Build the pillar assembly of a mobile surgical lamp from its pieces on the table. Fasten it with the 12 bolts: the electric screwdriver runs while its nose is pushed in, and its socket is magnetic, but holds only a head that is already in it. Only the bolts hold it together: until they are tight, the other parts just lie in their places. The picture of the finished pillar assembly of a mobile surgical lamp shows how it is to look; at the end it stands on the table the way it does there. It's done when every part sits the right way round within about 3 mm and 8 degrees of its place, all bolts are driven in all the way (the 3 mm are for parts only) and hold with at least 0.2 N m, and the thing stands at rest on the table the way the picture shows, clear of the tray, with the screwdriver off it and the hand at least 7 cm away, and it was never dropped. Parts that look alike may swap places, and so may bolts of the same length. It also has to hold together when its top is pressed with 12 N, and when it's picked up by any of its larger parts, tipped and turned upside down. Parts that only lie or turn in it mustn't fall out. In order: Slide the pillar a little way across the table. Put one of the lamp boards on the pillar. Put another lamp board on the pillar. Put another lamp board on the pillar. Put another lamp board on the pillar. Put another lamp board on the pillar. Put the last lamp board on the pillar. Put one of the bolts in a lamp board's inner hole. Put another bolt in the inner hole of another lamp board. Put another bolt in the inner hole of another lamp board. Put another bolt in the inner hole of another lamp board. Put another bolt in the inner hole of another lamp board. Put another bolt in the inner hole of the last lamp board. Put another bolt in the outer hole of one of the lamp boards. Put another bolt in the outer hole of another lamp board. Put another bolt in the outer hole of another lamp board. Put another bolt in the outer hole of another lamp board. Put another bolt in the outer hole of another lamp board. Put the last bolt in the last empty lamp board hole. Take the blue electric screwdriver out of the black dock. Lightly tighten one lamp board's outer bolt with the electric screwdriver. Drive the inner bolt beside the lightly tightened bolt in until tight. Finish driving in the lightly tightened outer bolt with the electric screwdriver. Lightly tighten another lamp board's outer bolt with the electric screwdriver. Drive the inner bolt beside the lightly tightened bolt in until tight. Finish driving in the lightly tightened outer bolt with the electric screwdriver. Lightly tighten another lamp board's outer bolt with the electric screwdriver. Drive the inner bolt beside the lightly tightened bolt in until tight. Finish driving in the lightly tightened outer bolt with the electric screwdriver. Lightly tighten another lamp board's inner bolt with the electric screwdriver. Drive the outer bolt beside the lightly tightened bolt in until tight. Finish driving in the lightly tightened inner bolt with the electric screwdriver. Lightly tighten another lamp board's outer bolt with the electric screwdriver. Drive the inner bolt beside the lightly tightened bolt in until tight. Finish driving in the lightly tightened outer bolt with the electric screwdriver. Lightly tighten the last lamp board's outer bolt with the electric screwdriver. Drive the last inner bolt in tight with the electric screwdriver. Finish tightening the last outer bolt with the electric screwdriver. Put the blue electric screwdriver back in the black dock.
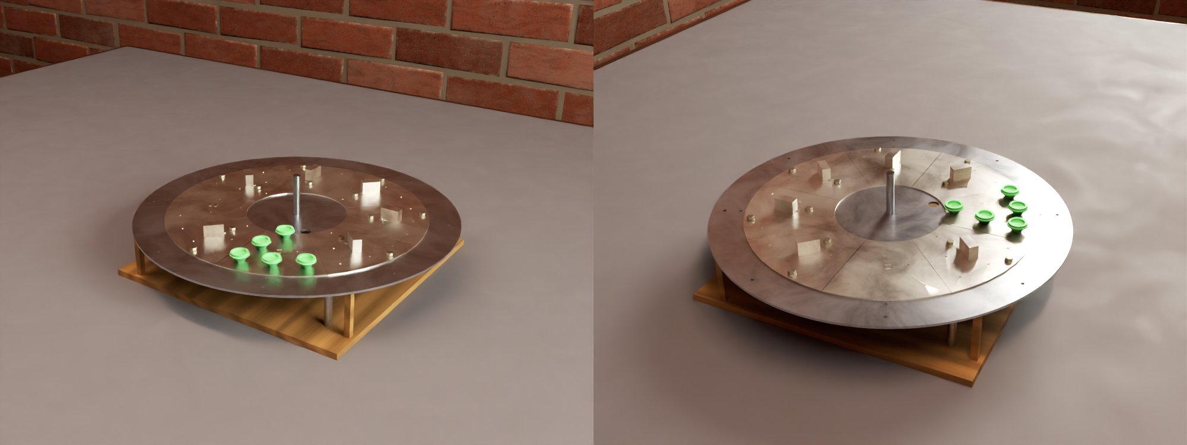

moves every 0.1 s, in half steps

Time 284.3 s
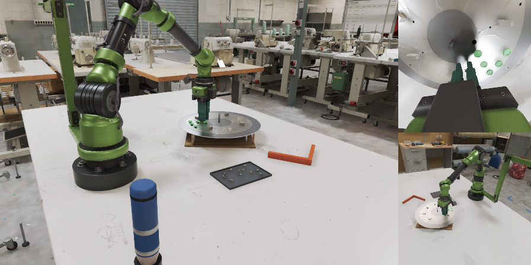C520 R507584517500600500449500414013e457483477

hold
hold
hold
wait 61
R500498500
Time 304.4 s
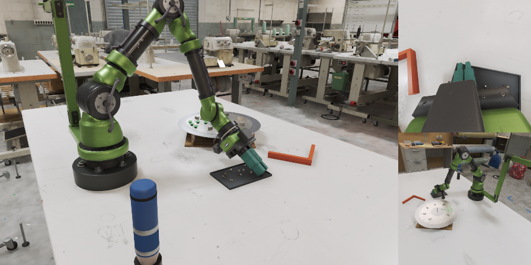C520 R549593432563562453441499420006e482487465

R500494500
R500488500
R500484500
R502478504502496499500
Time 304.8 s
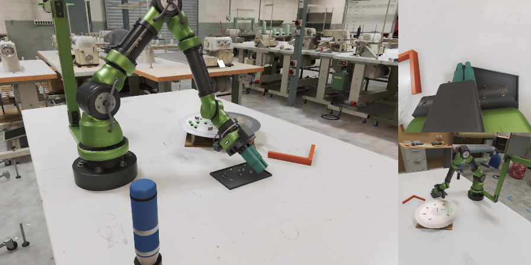C520 R549591432563562453441499420006e480485464

R502474508503492501500
R502476517504486505500
R501480529507478505500
R496484538508472507500
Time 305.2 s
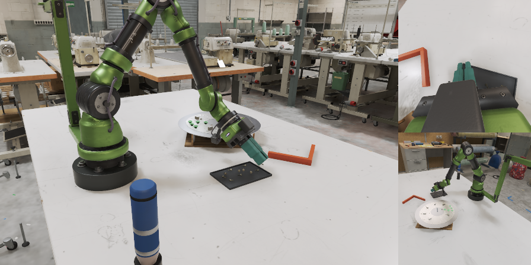C520 R550586436566565462450501414006e476480459

R492486544509468509500
R490488547507466510500
R488490548505466511500
R487492546503466512500
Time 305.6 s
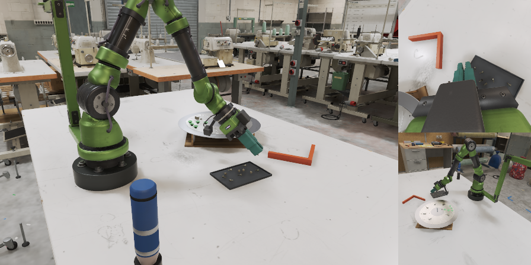C520 R548583446568571483472503404006e471475452

R487492546502466513500
R484492545502466513500
R484492545500466513500
R482492545500466513500
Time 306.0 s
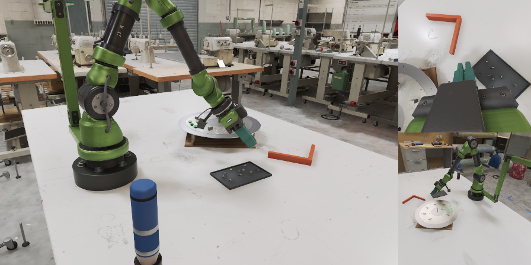C520 R544582455563578500498502400006e467472447

R481492547500466513500
R480488545498466514500
R480486545498466514500
R479482548499468516500
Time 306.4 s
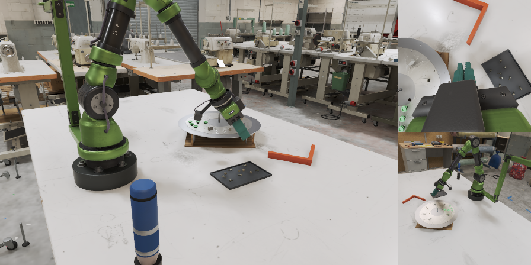C520 R540579466552584515523503403006e464470444

R478480546499468516500
R476476547498466514500
R474474546496466515500
R470476544495468516500
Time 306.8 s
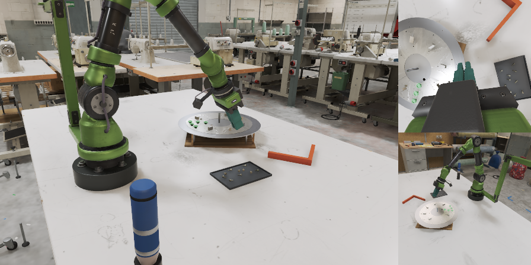C520 R535574476537590524546505412006e461469443

R468480540492468515500
R467486538490470516500
R468490536487470515500
R468498536485470514500
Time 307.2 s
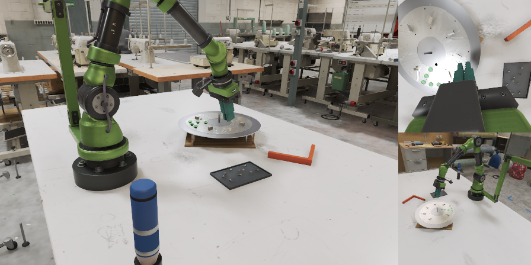C520 R529571483522594525563505422006e460469444

R468506534480472514500
R468514534480474514500
R468520536479476512500
R470524535478476511500
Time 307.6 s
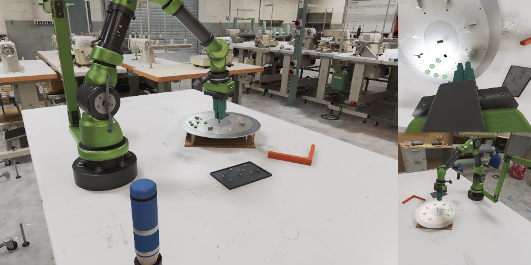C520 R522573491508599514577503437006e464472451

R475524530480480510500
R482518522486486507500
R489512514491490504500
R495508507496494502500
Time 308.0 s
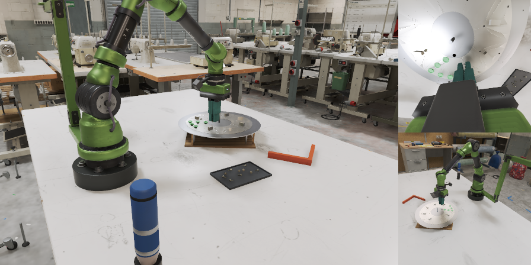C520 R517577497500600501586500448006e467475458

hold
hold
hold
hold
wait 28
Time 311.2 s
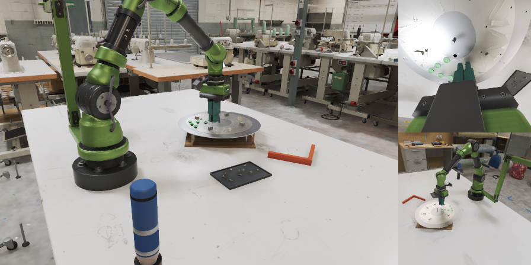C520 R517578497500600500586500449006e467475458

R498504501
R498510501
R498516501
R500516500
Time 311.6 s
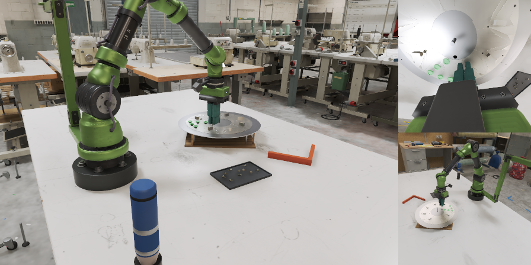C520 R516580497500600500586500449006e467476459

R500512500
R500508500
hold
hold
R501500502
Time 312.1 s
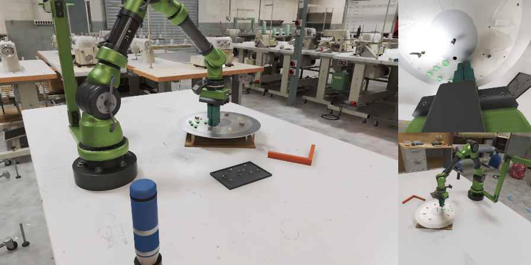C520 R516582497500600500586500449006e468476459

hold
R500500500
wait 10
R500502500
R500504500
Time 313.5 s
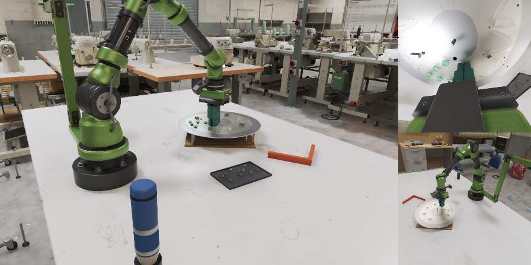C520 R516582498500600500586500449006e468476459

R500506500
hold
R499502498
R499502498
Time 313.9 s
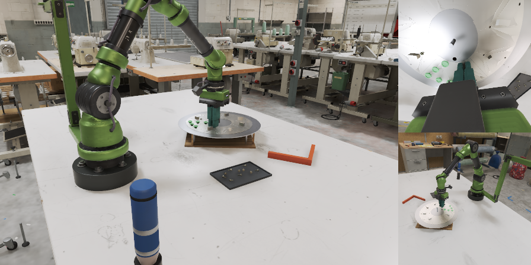C520 R516583497500600500586500449006e469477460

R500504500
R501504502
hold
R501500502
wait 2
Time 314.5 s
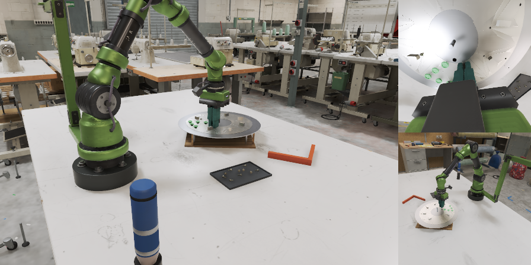C520 R516583498500600500586500449006e469477460

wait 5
R501500497
R501500497500500500514
R500500500498500501507
hold
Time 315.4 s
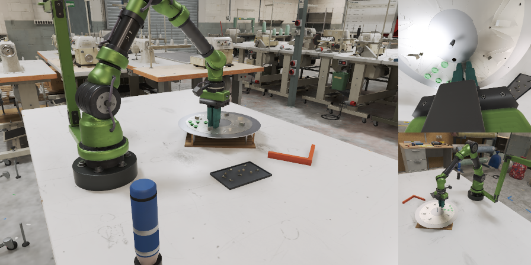C520 R517583497500600500586500449010e469477460

R500502500500500500500
hold
hold
hold
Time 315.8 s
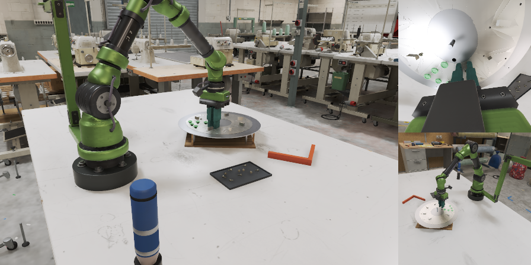C520 R517584497500600500586500449013e469477460

hold
hold
hold
hold
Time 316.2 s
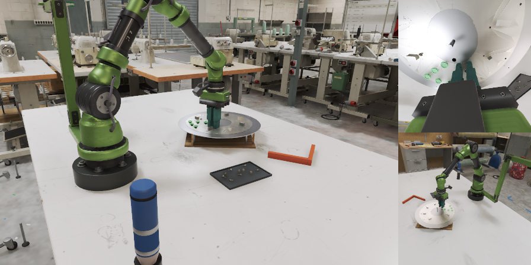C520 R517584497500600500586500449013e469477460

hold
hold
hold
hold
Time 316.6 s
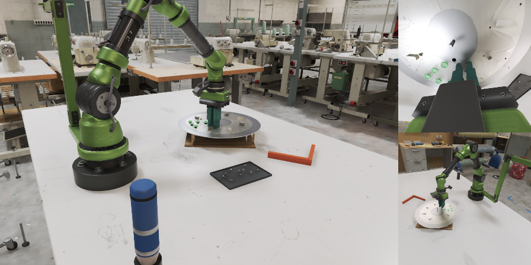C520 R517584497500600500586500449013e469477460

hold
hold
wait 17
R500498500
R500496500
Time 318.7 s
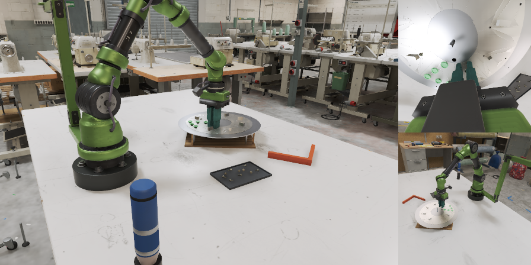C520 R516584497500600500586500449013e469477460

R500492500
R500486500
R501480497499500498500
R505478493499500494500
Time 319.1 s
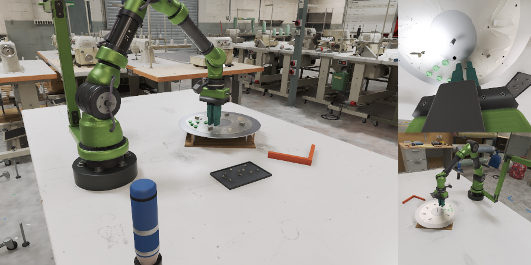C520 R517581497500600500586500449013e468476459

R511476486497502488500
R519478480495504480500
R527482473496506473500
R533482468498504468500
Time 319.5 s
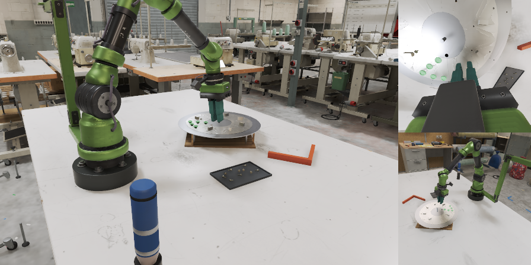C520 R521576493514599497584486447013e463473456

R539482465500502464500
R539484465507498465500
R536488465511494468500
R528494466513492471500
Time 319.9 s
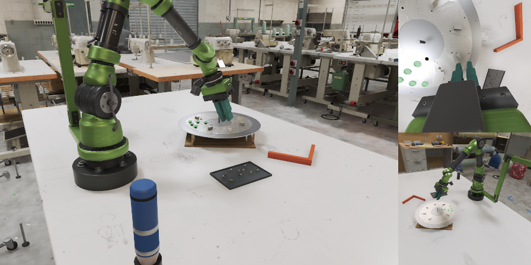C520 R529573485539592501578468447013e457470451

R523502469515490477500
R520506468517486480500
R518510464516486483500
R516510463514486484500
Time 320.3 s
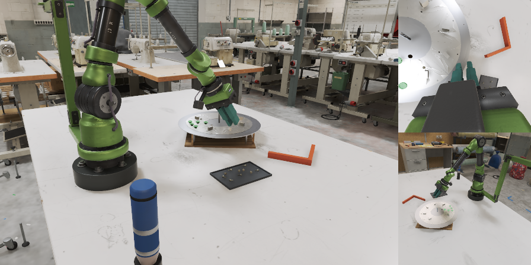C520 R533574478552584516578462450013e456468446

R517510463514486484500
R518510460514486484500
R518510460513486485500
R519510462513486485500
